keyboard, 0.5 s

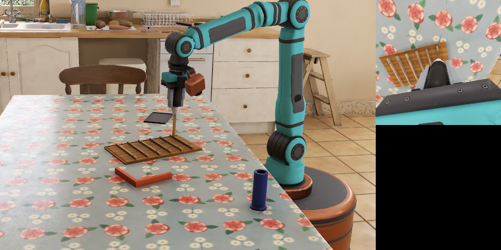R -30 486 1818, -4 100 6, 85 0 53, 36. Base. Camera 1395, 1 30 95, 100 -3 0

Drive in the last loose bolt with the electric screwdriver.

> d13 f3 s21 i9 j6 x10
